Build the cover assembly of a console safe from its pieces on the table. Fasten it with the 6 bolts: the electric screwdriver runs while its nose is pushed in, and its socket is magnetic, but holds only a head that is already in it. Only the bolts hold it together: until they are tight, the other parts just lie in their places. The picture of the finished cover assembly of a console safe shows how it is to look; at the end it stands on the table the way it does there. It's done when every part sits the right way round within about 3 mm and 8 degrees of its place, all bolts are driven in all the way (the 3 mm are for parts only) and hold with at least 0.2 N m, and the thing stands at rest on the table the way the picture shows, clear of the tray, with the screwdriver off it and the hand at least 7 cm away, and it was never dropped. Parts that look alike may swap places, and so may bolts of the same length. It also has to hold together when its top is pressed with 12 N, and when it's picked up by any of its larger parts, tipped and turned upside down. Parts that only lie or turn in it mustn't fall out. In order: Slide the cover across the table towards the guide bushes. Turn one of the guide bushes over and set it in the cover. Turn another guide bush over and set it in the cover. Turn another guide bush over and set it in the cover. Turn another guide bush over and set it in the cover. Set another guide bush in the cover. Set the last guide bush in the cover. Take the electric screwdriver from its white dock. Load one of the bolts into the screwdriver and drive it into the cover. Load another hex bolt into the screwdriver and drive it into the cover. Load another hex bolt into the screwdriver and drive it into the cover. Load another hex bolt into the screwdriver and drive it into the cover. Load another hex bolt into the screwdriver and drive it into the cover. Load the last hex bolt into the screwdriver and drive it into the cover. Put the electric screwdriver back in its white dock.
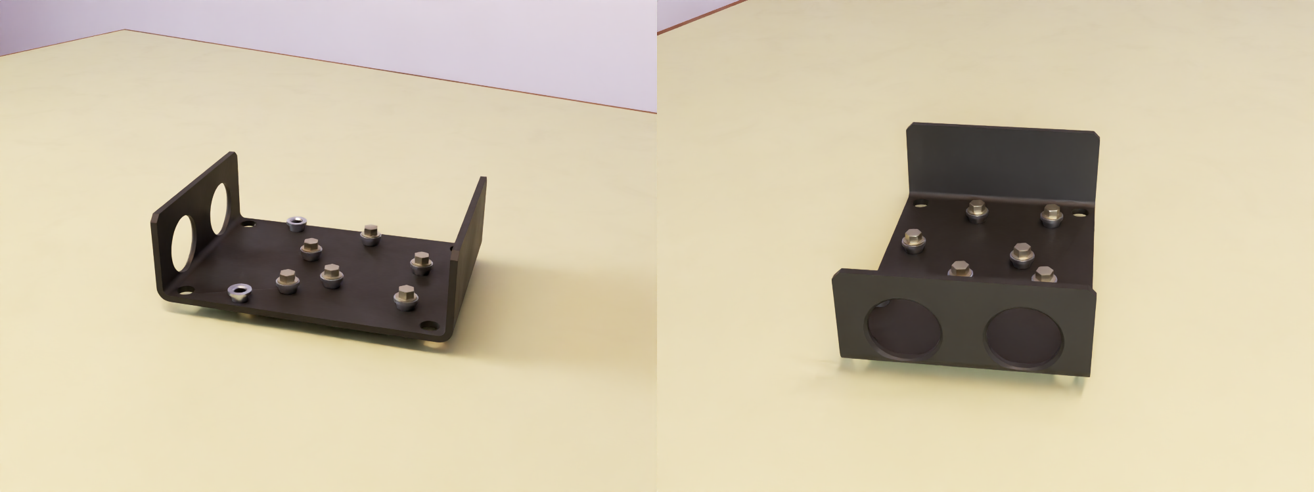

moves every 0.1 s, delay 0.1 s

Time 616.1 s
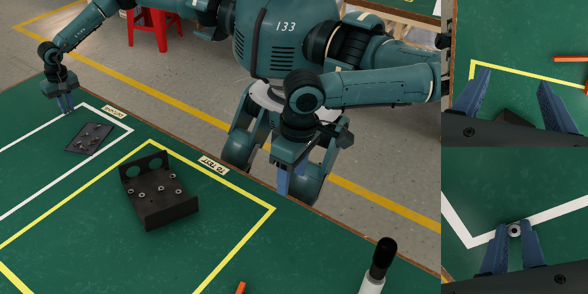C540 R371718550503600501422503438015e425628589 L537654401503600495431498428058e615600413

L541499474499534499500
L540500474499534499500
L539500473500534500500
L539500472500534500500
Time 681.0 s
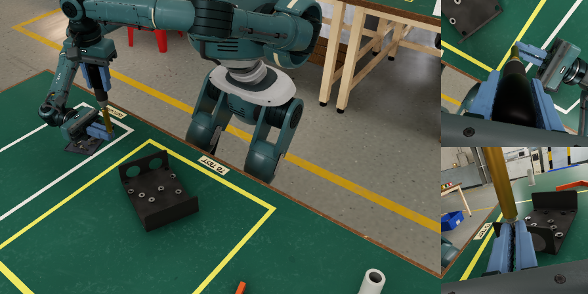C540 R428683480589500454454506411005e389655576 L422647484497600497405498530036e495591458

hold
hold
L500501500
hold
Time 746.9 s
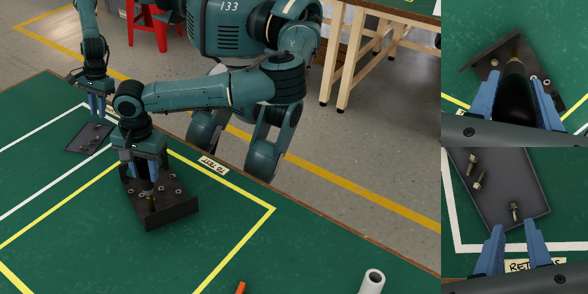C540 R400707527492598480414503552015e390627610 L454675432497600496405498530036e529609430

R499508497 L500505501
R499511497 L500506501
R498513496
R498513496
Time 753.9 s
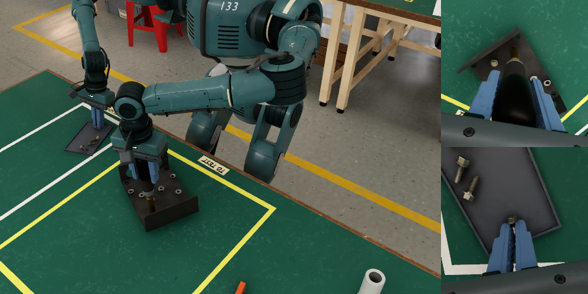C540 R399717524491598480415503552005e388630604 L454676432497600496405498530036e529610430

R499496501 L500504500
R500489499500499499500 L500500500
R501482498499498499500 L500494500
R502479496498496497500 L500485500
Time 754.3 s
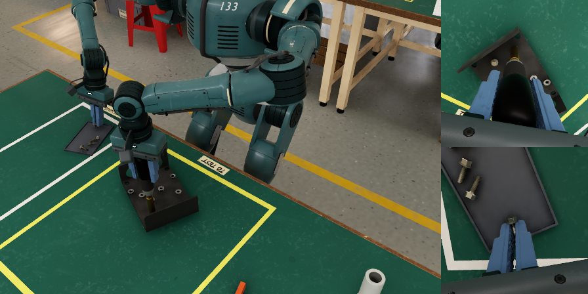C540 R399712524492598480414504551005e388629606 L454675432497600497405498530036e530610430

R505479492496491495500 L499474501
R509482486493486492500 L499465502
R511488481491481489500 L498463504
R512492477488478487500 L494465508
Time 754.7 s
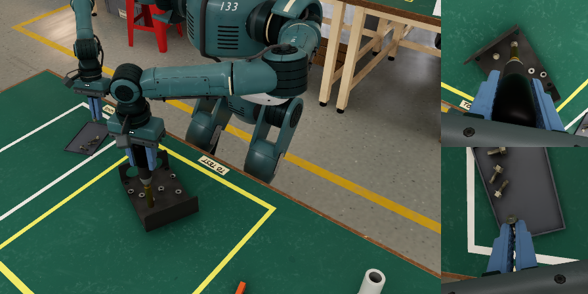C540 R403705518508595471407518532005e389627608 L454662433497600497405498530036e530604431

R514492475485476486500 L489470516
R514491474483476486500 L485476524
R514491473481476487500e494503487 L481481531
R514491473480477488500 L477485535
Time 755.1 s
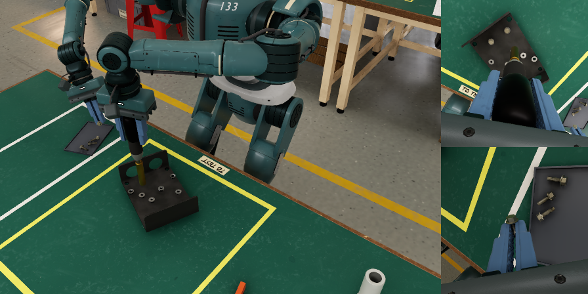C540 R411700507540582458409540491005e388628604 L447651442497600497405498530036e523599434

R513490473478479489500 L475487537
R514490474477480489500 L475487539
R514489474475481490500 L476488541
R514489474474483490500 L477487541e474489520
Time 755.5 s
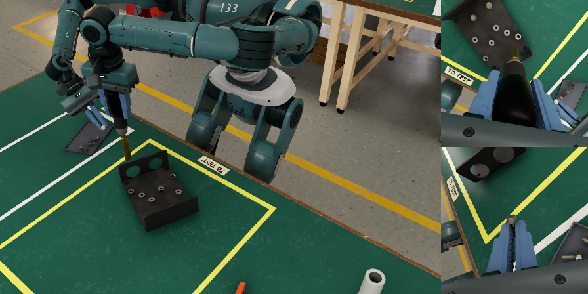C540 R418694495566557451425544450005e385634596 L437645459497600497405498530036e511596442

R514490476473484490500 L477486540
R514489477472486490500 L477486538500500501500
R512488477471488490500 L478488535
R511489479473490491500 L481490529
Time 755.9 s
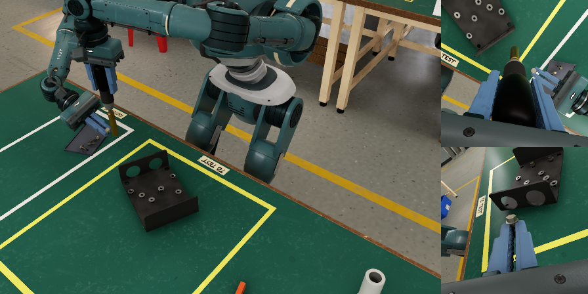C540 R424687486583524450445527421005e386646585 L427640476497600497405498530036e500592452

R510491482476493492500 L485493522
R508493485481495493500 L490496515
R505495489487497496500 L495499508
R503497494492498498500
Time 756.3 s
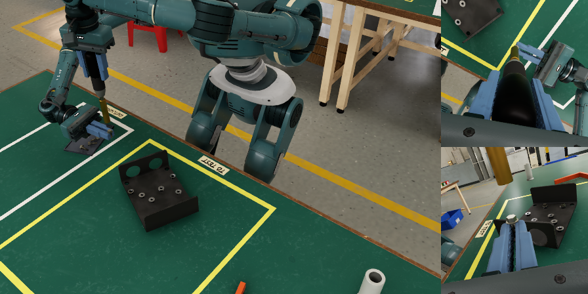C540 R428683480589501454454507412005e389656577 L422638483496600497405498530036e494592458

R501499498 L501501500
L501501500
L500501501
hold
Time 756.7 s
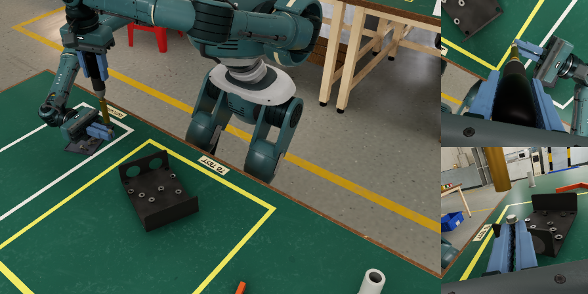C540 R428682480589499454455505411005e390656575 L422639483496600497405497530036e494592457

hold
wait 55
L500500500
L501502500
L501505500
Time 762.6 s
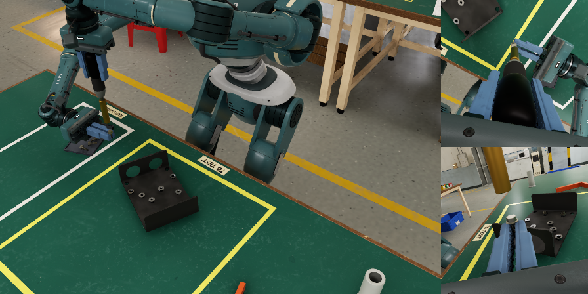C540 R428682480589499454454505411005e390656576 L422640483496600497405497530036e494592457

L501508500
L501510500
L501511500
L501509499
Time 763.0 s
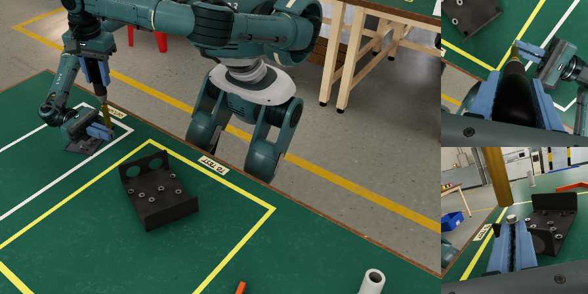C540 R428682480589499454454505411005e390656576 L422644483496600497405498530036e495594456

L500507500
L500505500
L500504500
R500499500 L500504500
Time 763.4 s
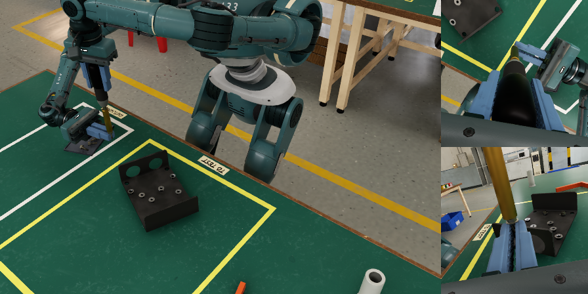C540 R428683480589500454454505411005e390656576 L422647483496600497405497530036e494595455

L500505500
L500506500
L500506500
hold
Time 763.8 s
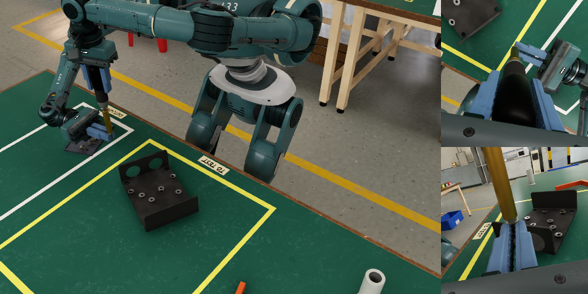C540 R428683480589500454454506411000e390656576 L422648483496600497405498530036e494596455

L500504501
hold
L500501500
L500500500
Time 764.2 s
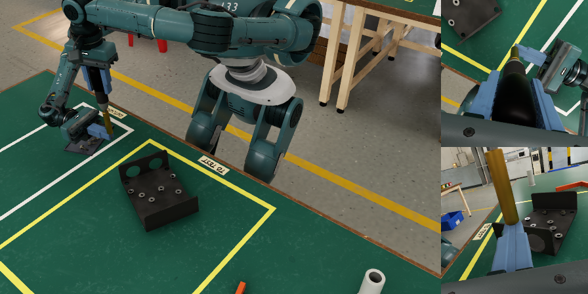C540 R428683480589500454455505411000e390656575 L422648483496600497405498530036e494596455

hold
L500499500
L500498500
hold
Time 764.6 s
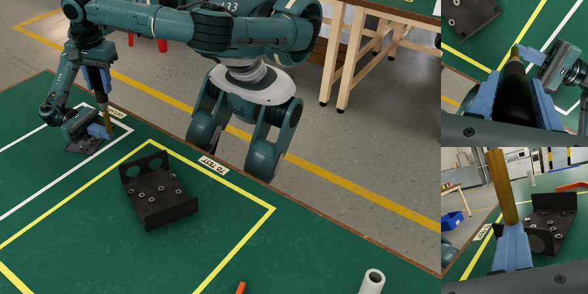C540 R428682480589499454455505411000e390656575 L422648483496600497405497530036e494596455

hold
hold
hold
hold
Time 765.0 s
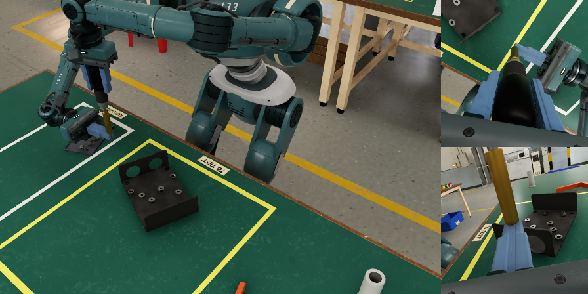C540 R428682480589499454454505411000e390656576 L422648483496600497405497530036e494596455

L500499500
hold
hold
hold
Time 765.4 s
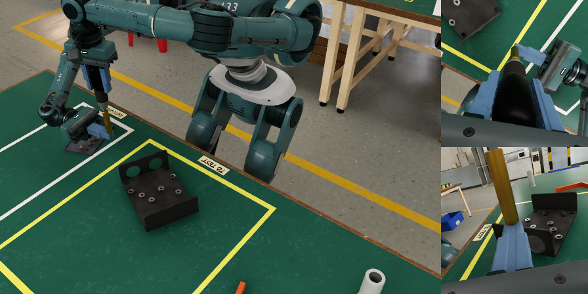C540 R428682480589499454454505411000e390656576 L422648483496600497405498530036e494596455

hold
hold
hold
hold
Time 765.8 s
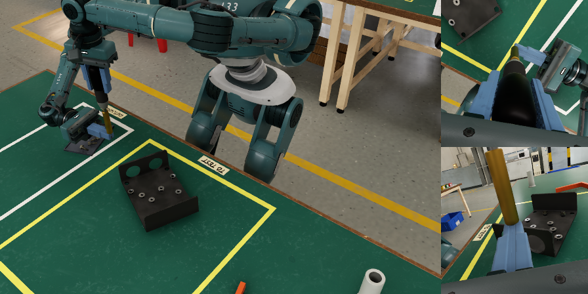C540 R428682480589499454454505411000e390656576 L422648483496600497405497530036e494596455

hold
hold
hold
hold
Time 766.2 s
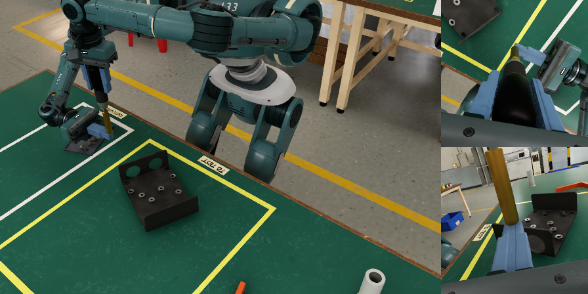C540 R428682480589499454454505411000e390656576 L422648483496600497405498530036e494596455

hold
hold
hold
hold
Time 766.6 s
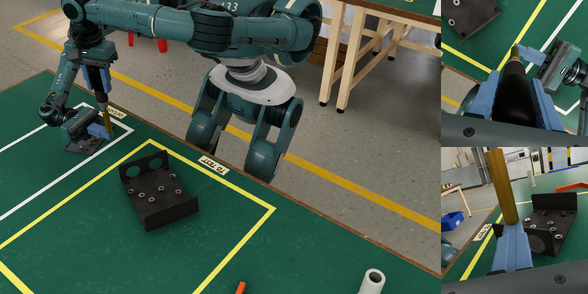C540 R428682480589499454455505411000e390656576 L422648483496600497405497530036e494596455

hold
hold
hold
hold
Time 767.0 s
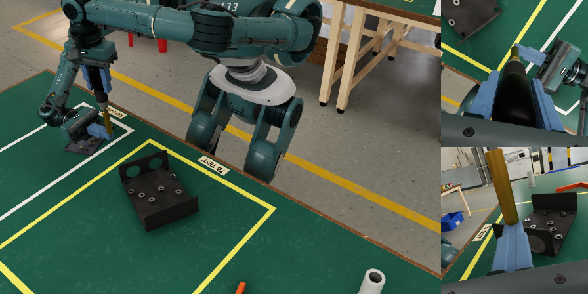C540 R428682480589499454454505411000e390656576 L422648483496600497405497530036e494596455

hold
hold
hold
hold
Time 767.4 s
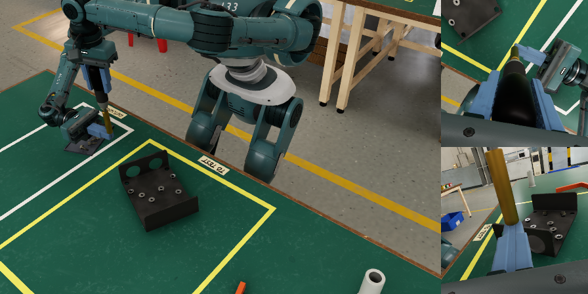C540 R428682480589499454455505411000e390656576 L422648483496600497405497530036e494596455

hold
hold
hold
hold
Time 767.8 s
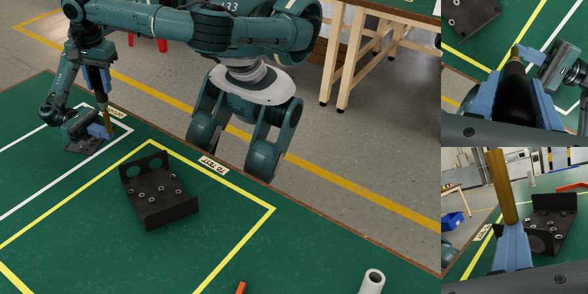C540 R428682480589499454455505411000e390656576 L422648483496600497405497530036e494596455

hold
hold
hold
hold
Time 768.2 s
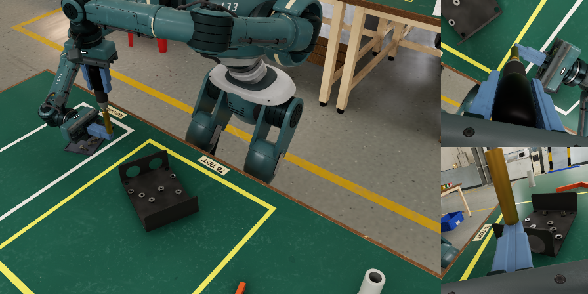C540 R428682480589499454455505411000e390656576 L422648483496600497405497530036e494596455

hold
hold
hold
hold
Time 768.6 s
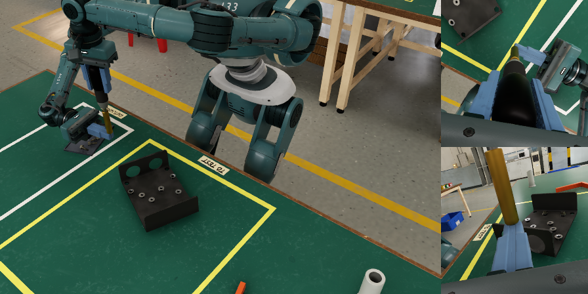C540 R428682480589499454454505411000e390656576 L422648483496600497405497530036e494596455

R500500500500500500524
hold
hold
hold
